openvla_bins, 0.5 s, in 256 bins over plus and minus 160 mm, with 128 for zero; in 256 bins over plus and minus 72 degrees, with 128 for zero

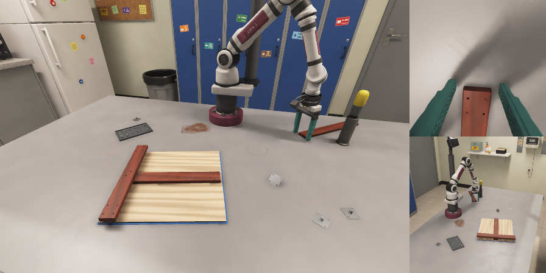R 410 -12 801, 6 84 53, -34 -49 81, 60. Camera 434, -2 -85 -52

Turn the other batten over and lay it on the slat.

127 110 117 128 128 128 191
